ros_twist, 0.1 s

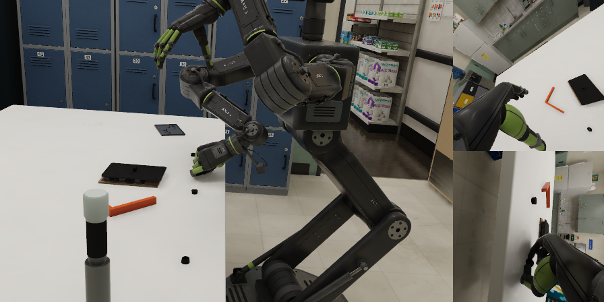R 338 2 2, 34 -62 -71, 87 49 -1, 4, tips 18 34 106, 18 61 107, 7 45 63, -10 42 56, -22 42 51. L 423 231 368, 0 0 -100, -100 0 0, 96, tips 15 12 123, 21 -106 124, 4 -106 125, -13 -107 122, -28 -104 102. Base. Camera 553 1269 507, -22 -92 -31, -98 21 7

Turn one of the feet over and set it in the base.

right_twist: {linear: {x: 0.000, y: 0.004, z: 0.007}, angular: {x: 0.11, y: 0.06, z: 0.00}}
right_gripper: {position: 0.000}
right_thumb: {thumb_x: 0.000, thumb_y: 0.000, thumb_z: 0.000}
right_index: {index_x: 0.000, index_y: 0.000, index_z: 0.000}
right_middle: {middle_x: 0.000, middle_y: 0.000, middle_z: 0.000}
right_ring: {ring_x: 0.000, ring_y: 0.000, ring_z: 0.000}
right_little: {little_x: 0.000, little_y: 0.000, little_z: 0.000}
left_twist: {linear: {x: 0.000, y: 0.000, z: 0.000}, angular: {x: 0.00, y: 0.00, z: 0.00}}
left_gripper: {position: 0.096}
left_thumb: {thumb_x: 0.000, thumb_y: 0.000, thumb_z: 0.000}
left_index: {index_x: 0.000, index_y: 0.000, index_z: 0.000}
left_middle: {middle_x: 0.000, middle_y: 0.000, middle_z: 0.000}
left_ring: {ring_x: 0.000, ring_y: 0.000, ring_z: 0.000}
left_little: {little_x: 0.000, little_y: 0.000, little_z: 0.000}
cmd_vel: {linear: {x: 0.000, y: 0.000}, angular: {z: 0.00}}
